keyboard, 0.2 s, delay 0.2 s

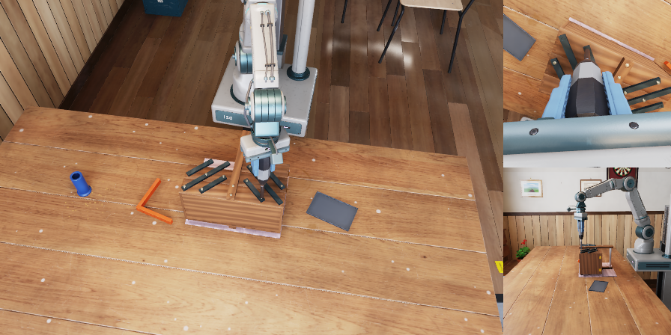R 35 848 640, 0 100 0, -94 -1 -34, 34. Base. Camera 1937, 0 80 60, 100 0 0

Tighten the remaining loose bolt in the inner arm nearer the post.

> f1 w1 x10
